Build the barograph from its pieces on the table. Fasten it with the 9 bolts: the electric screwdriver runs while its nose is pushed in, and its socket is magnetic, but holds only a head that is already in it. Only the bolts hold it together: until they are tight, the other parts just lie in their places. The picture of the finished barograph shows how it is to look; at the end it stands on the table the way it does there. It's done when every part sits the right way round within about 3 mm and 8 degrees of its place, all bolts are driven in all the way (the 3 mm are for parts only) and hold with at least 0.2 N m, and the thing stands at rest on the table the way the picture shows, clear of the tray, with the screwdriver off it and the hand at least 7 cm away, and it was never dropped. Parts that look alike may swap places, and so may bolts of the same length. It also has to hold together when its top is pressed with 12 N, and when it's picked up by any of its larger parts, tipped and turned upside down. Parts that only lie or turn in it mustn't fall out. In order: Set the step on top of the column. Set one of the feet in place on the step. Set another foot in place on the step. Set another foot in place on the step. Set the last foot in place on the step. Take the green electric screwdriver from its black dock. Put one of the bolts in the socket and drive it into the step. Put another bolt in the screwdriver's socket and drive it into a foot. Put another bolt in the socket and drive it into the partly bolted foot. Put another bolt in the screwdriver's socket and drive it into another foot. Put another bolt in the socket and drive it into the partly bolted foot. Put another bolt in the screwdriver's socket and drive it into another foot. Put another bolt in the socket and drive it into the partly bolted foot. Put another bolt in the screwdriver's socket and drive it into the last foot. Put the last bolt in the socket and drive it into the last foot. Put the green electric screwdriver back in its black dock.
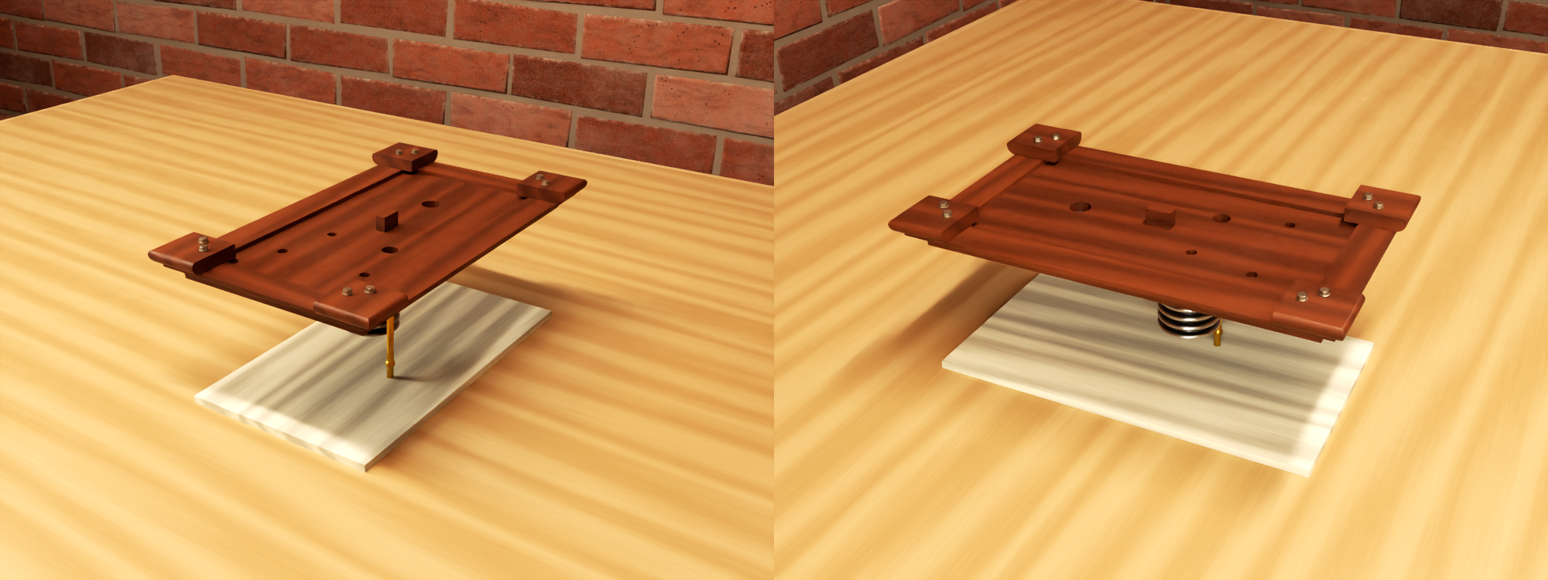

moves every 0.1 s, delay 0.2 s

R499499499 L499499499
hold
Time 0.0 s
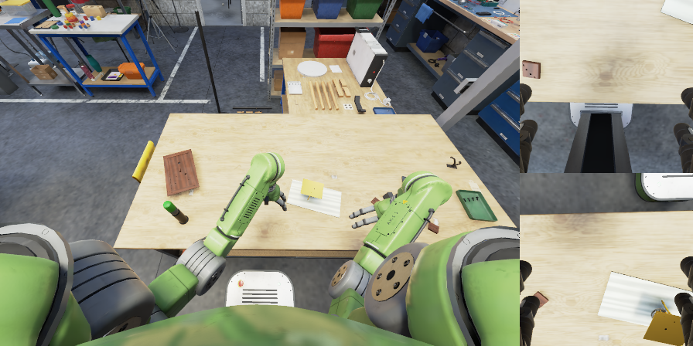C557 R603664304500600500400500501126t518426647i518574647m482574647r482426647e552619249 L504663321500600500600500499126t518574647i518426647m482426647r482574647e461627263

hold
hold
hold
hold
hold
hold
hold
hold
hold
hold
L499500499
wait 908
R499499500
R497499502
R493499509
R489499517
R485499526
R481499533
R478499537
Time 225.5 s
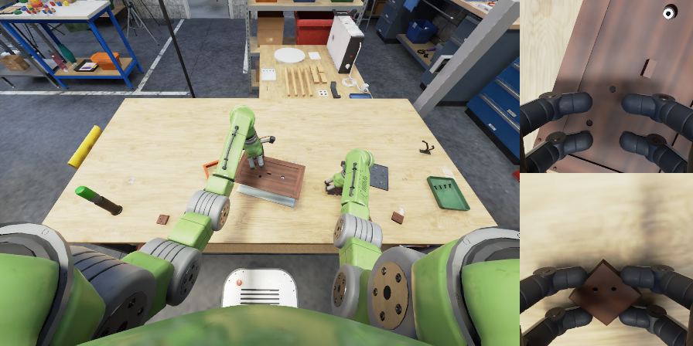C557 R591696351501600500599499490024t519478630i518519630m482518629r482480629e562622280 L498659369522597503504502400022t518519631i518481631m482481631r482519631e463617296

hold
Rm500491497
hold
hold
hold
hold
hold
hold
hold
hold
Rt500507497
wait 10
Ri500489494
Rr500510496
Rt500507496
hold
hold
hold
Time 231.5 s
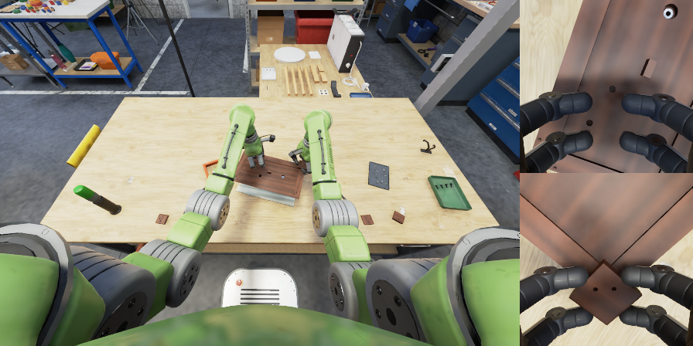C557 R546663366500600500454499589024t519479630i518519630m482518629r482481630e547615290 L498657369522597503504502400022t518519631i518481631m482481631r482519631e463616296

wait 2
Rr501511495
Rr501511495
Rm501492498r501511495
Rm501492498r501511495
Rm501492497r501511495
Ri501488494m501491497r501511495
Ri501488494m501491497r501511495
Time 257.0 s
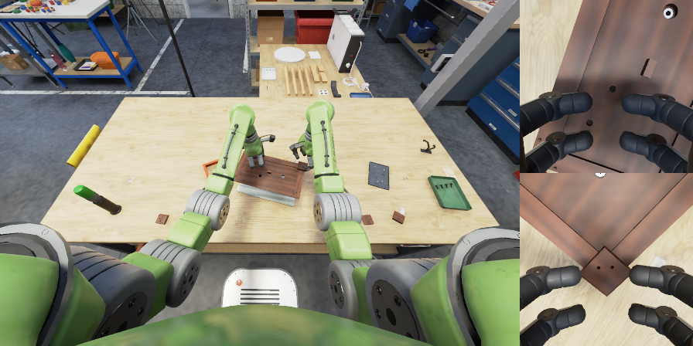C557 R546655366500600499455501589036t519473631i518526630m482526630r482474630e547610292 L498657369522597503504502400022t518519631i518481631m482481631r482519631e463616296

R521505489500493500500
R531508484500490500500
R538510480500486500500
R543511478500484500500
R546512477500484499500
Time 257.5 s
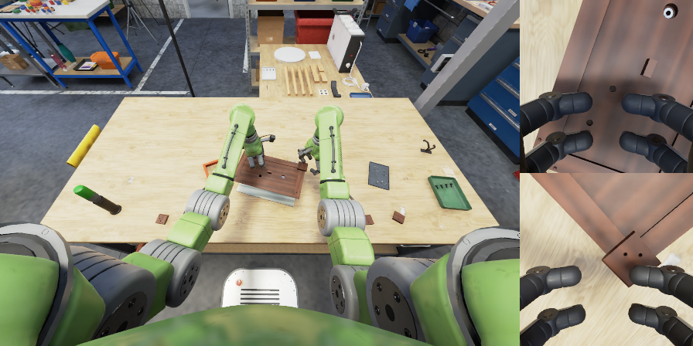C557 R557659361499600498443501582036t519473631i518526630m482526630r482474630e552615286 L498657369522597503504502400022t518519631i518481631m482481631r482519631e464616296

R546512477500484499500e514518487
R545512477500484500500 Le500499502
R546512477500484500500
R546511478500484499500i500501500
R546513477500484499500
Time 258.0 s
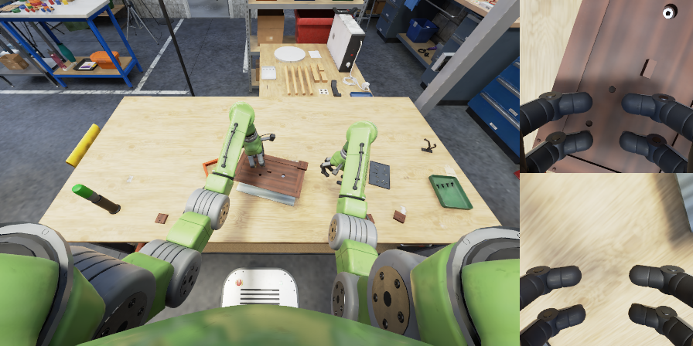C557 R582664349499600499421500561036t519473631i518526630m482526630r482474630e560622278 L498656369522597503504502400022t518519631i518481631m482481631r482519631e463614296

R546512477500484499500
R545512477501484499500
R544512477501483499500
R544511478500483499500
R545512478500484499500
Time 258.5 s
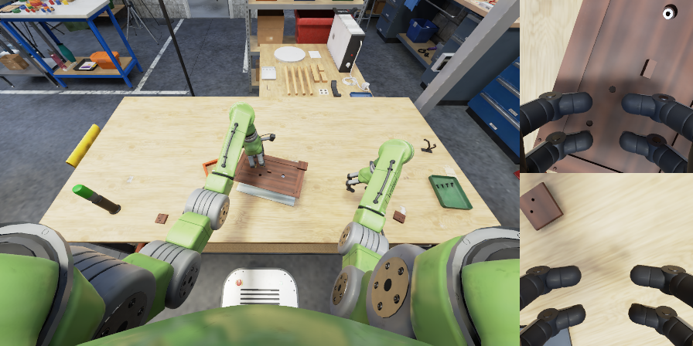C557 R610672335499600500405499530037t519473631i518527630m482526630r482474630e568627273 L497656369522597503504502400022t518519631i518481631m482481631r482519631e463614296

R545512478500484499500
R545511478500484499500
R545511478501484498500
R542511478501485498500m500501500r500499500
R536508481500487499500
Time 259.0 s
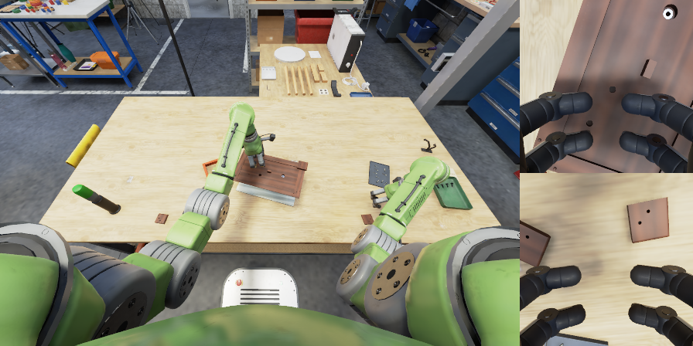C557 R633679325499600499400499503037t519473631i518527630m482526630r482474630e579627272 L497656369522597503504502400022t518519631i518481631m482481631r482519631e463614296

R529507486500490499500
R518507491501493498500
R509508495500496498500
R503508499
R500506501
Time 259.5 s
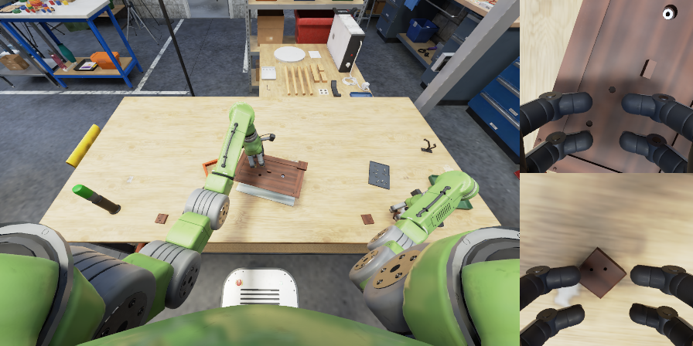C557 R649685317499600500401499483037t519473631i518527630m482527631r482473631e587626272 L497656369522597503504502400022t518519631i518481631m482481631r482519631e463614296

R498503500
hold
R499498499501500500500
hold
R499499499
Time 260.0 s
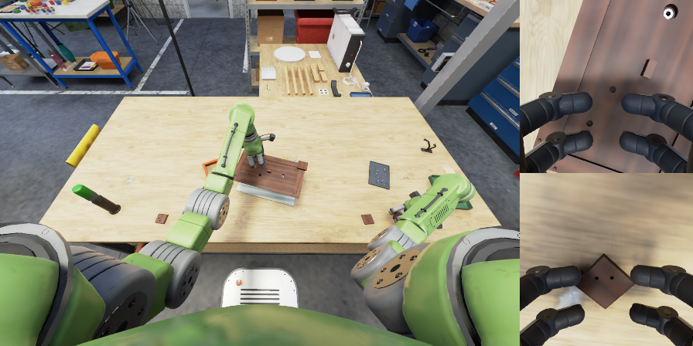C557 R650687317500600500402500483037t519473631i518527630m482527631r482473631e587626272 L497656369522597503504502400022t518519631i518481631m482481631r482519631e463614296

hold
hold
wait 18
R499500500
R500504500
R500508501
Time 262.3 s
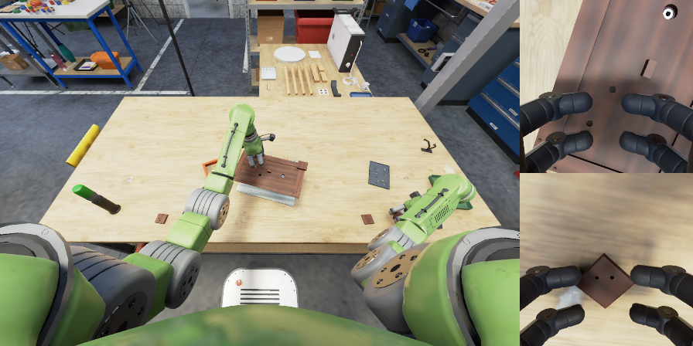C557 R650688317500600500402500483037t519473631i518527630m482527631r482473631e587626272 L497656369522597503504502400022t518519631i518481631m482481631r482519631e463614296

R500512501
R500511501
R499507500
R499503499
R499500499
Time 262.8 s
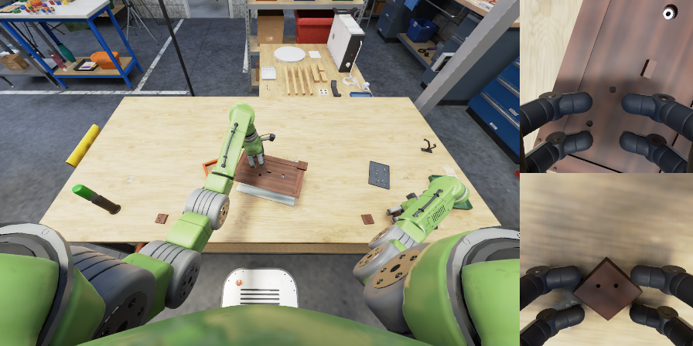C557 R650693318500600500402500483037t519473631i518527630m482527631r482473631e587626272 L497656369522597503504502400022t518519631i518481631m482481631r482519631e463614296

hold
R499500499499500500500t499503500i500498500m500498500r500502500
Rt499505500i500495500m500495500r500505500
hold
Rt500503500i500496500m500495500r500505500
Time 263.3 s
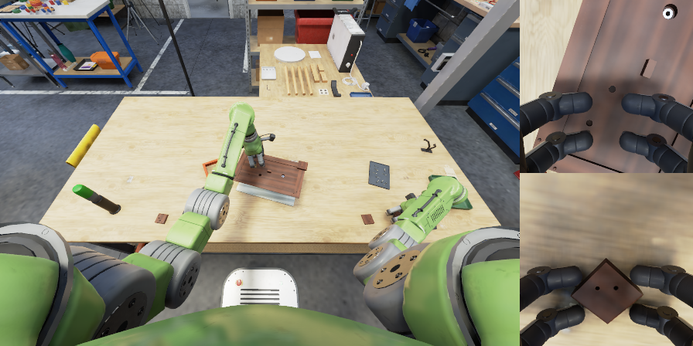C557 R650693318500600499402500483033t518476631i518525630m482526630r482475630e588626273 L497656369522597503504502400022t518519631i518481631m482481631r482519631e463614296

Ri500496500m500496500r500504500
Rt500502500i500495500m500496500r500504500
Rt500498500i500499500m500499500r500501500
Rt500502498i500494497m500494497r500506497
Rt500505497i500490495m500490495r500511495
Rt500507497i500488495m500489495r500512495
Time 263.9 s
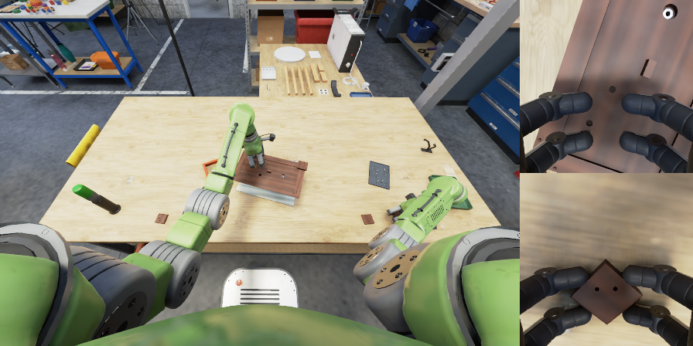C557 R650693318500600499402500483026t518478630i518520630m482521630r482479630e588626273 L497656369522597503504502400022t518519631i518481631m482481631r482519631e463614296

Rt500506497i500489495
hold
hold
hold
Rm500491497
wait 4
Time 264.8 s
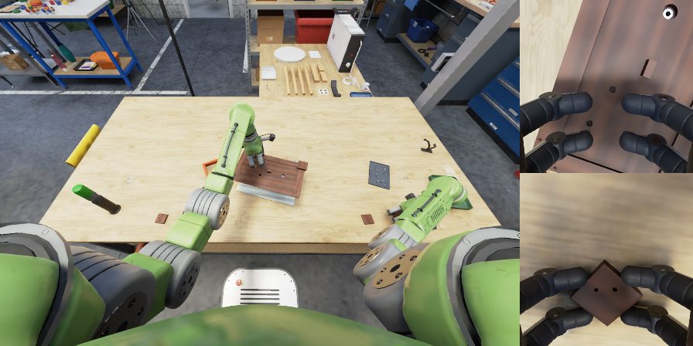C557 R650693318500600499401500483024t518479630i518519630m482519629r482481629e588626273 L497656369522597503504502400022t518519631i518481631m482481631r482519631e463614296

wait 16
R499498499
R499494500
R498489500500501500500
R495487502500503500500
R489487504500507500500
R480488510500513501500
R471489515500519501500
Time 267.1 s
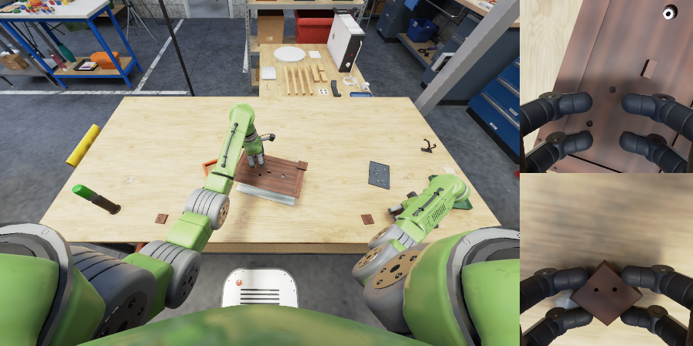C557 R648688319500600499401500488024t518479630i518519630m482519629r482481629e586626273 L497656369522597503504502400022t518519631i518481631m482481631r482519631e463614296

R462488520500524501500
R456487523500528501500
R454486524499530502500
R453485523499531502500m500492497
R452485521499532502500
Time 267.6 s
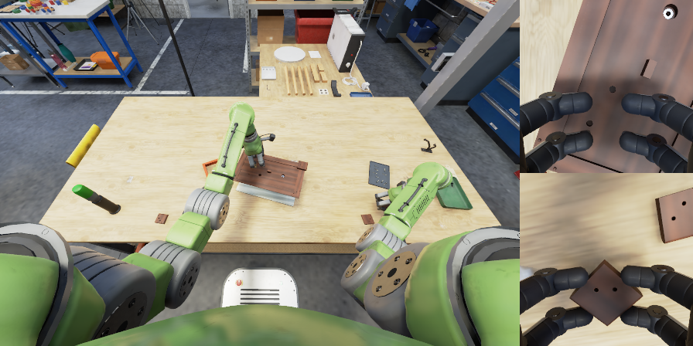C557 R628682330499600499406499534024t518479630i518519630m482519629r482481629e576627274 L497656369522597503504502400022t518519631i518481631m482481631r482519631e463614296

R451485517499532502500
R450485512499533501500
R449485508499533501500
R448484505499534501500
R448483503498534501500
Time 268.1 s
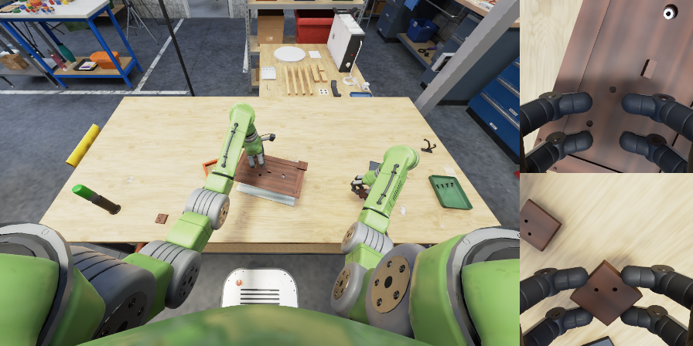C557 R601674339498600499444500583024t518479630i518519630m482519629r482481629e564625273 L497656369522597503504502400022t518519631i518481631m482481631r482519631e463614296

R448484503498534501500e482491495
R446484502498535501500
R445484501498536500500r500510496
R445484498499538500500
R444484492500540500500
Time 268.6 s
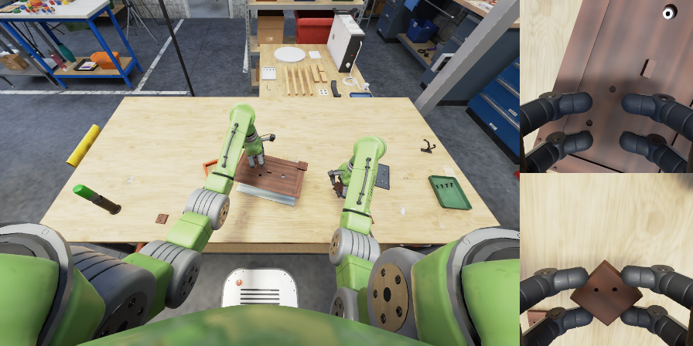C557 R576666341498600498500502600024t518479630i518519630m482519629r482481629e554620269 L498656369522597503504502400022t518519631i518481631m482481631r482519631e463614296

R444484487499542500500
R446485484499541499500e488487484
R451488484500539499500e490495486
R460492486501533500500e493500490
R470498489500525500500
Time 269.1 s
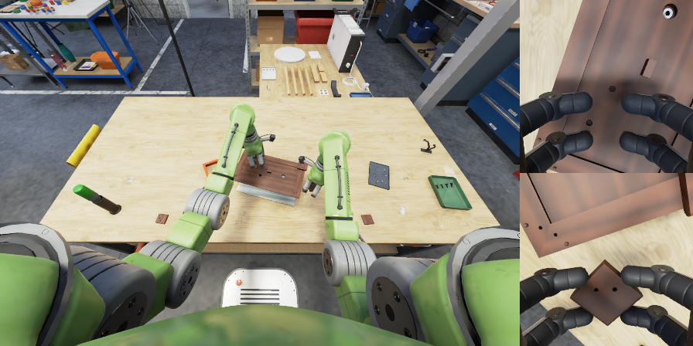C557 R544658335500600500574500567024t518479630i518519630m482519629r482481629e547613260 L498657369522597503504502400022t518519631i518481631m482481631r482519631e464615296

R482508493500514501500e497506497
R492514496500507501500m500492498
R498513498
R499507499i500489494
R500503499m500492497
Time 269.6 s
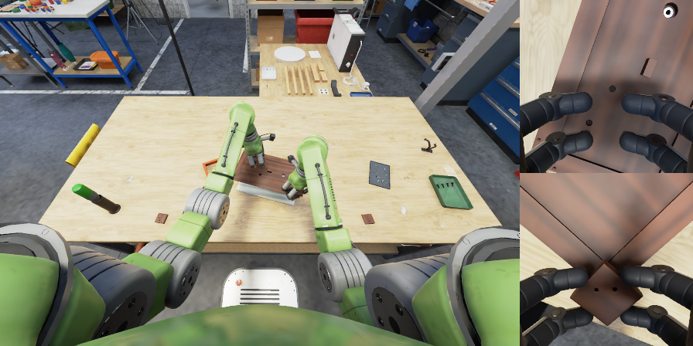C557 R535659331500600500589500546024t518479630i518519630m482519629r482481629e545614257 L498655369522597503504502400022t518519631i518481631m482481631r482519631e464614296

hold
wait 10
Rt500506496
hold
hold
hold
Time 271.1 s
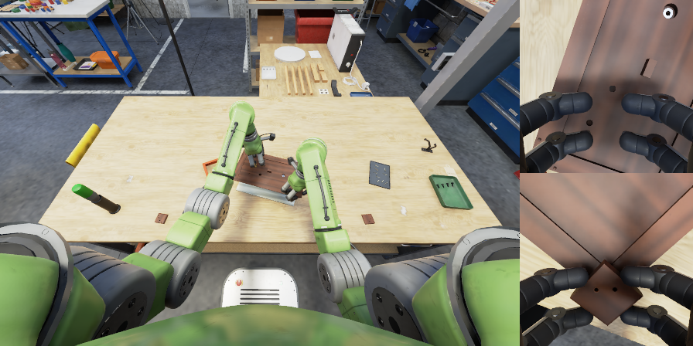C557 R535661332500600500589500546024t518479630i518519630m482519629r482481629e545615257 L498655369522597503504502400022t518519631i518481631m482481631r482519631e464614296

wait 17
Rt500506497
hold
hold
hold
hold
hold
R500500499
R500502499500500501500
R500503499500501502500
R500503500
R500503500500501501500
R500503499
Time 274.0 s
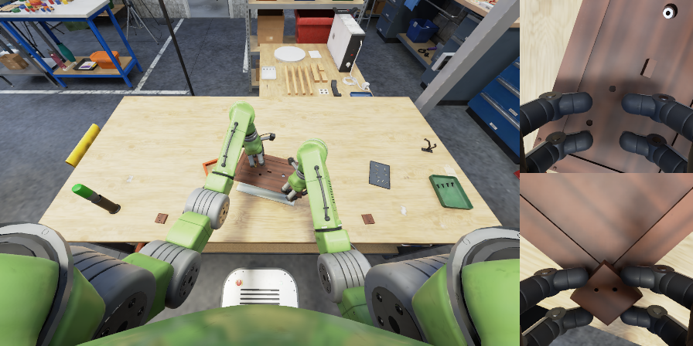C557 R535662332498600500589502545024t518479630i518519630m482519629r482481629e546615257 L498655369522597503504502400022t518519631i518481631m482481631r482519631e464614296

R500503499
R500502499
R500501499
hold
hold
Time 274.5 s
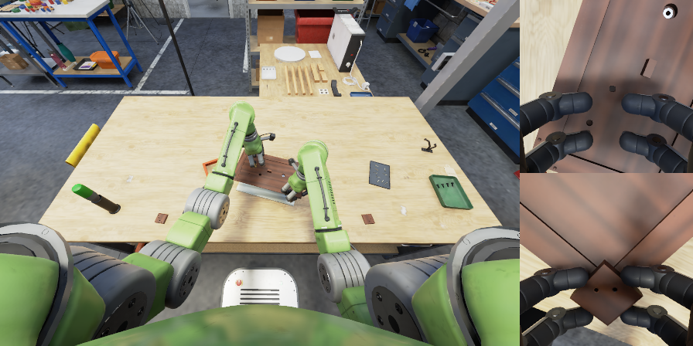C557 R535664332498600500589502545024t518479630i518519630m482519629r482481629e546616257 L498655369522597503504502400022t518519631i518481631m482481631r482519631e464614296

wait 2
Rt500504498i500493497m500494498r500506498
Rt500501500i500498500m500498500r500502500
Rt500499500i500501500m500501500r500499500
Rt500498500i500502500m500501500
Rt500498500i500502500m500502500r500498500
Rt500497500i500503500m500503500r500498500
Ri500503500r500498500
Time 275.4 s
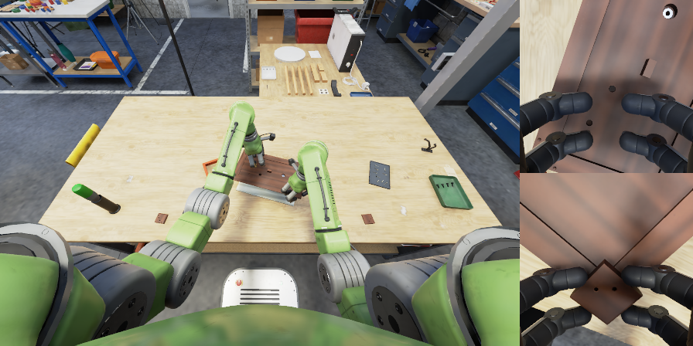C557 R535664332498600500589502545027t518477630i518521630m482521630r482479630e546616257 L498655369522597503504502400022t518519631i518481631m482481631r482519631e463614296

Rm500502500
Ri500502500
hold
R500499499i500502500
R500495499
R500489499t500499500i500502500m500502500r500498500
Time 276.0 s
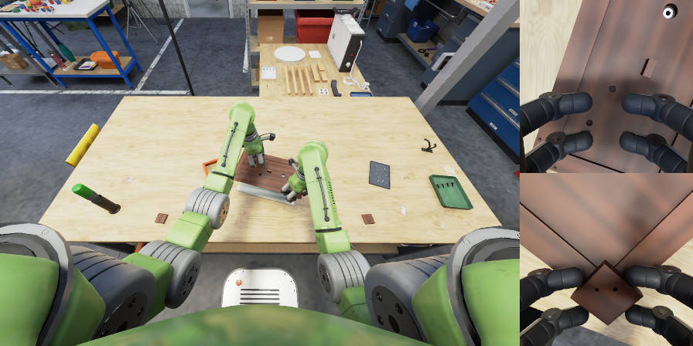C557 R535664332498600500589502545033t518475630i518524630m482523630r482477630e546616257 L498655369522597503504502400022t518519631i518481631m482481631r482519631e464614296

R499480499
R499475499i500502501m500503501r500497501
R500480499t500499501e500493505
R500489499
R500495499
